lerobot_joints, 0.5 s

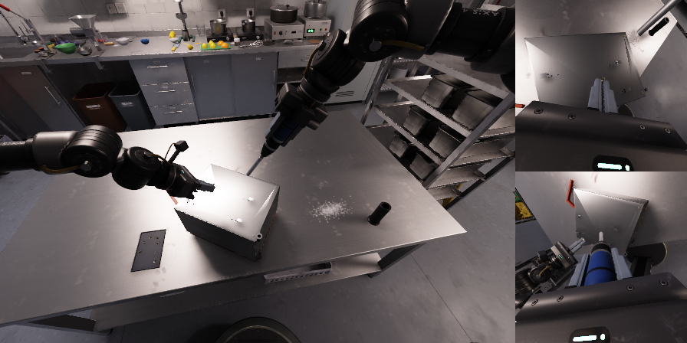R joints 114 26 -98 99 -58 27 -5, 535 -53 1199, 0 49 -87, 0 -87 -49, 37. L joints 92 50 -104 125 -37 -14 -70, 501 143 1039, 33 -58 -74, -76 -63 15, 2. Torso joints 809. Base. Camera 131 -1 1505, 68 0 -73, -1 -100 0
{"right_j1.pos": 113.8, "right_j2.pos": 25.7, "right_j3.pos": -98.0, "right_j4.pos": 98.6, "right_j5.pos": -57.5, "right_j6.pos": 27.5, "right_j7.pos": -5.0, "right_grip.pos": 34, "left_j1.pos": 92.5, "left_j2.pos": 49.5, "left_j3.pos": -103.7, "left_j4.pos": 125.1, "left_j5.pos": -37.5, "left_j6.pos": -13.9, "left_j7.pos": -69.6, "left_grip.pos": 2, "t1.pos": 809.0, "forward.pos": 0.0, "left.pos": 0.0, "turn_left.pos": 0.0}

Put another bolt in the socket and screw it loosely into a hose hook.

{"right_j1.pos": 114.7, "right_j2.pos": 25.5, "right_j3.pos": -97.6, "right_j4.pos": 98.2, "right_j5.pos": -58.0, "right_j6.pos": 28.4, "right_j7.pos": -4.7, "right_grip.pos": 0, "left_j1.pos": 91.3, "left_j2.pos": 39.4, "left_j3.pos": -103.5, "left_j4.pos": 119.6, "left_j5.pos": -31.0, "left_j6.pos": -17.6, "left_j7.pos": -95.1, "left_grip.pos": 0, "t1.pos": 799.0, "forward.pos": 0.0, "left.pos": 0.0, "turn_left.pos": 0.0}
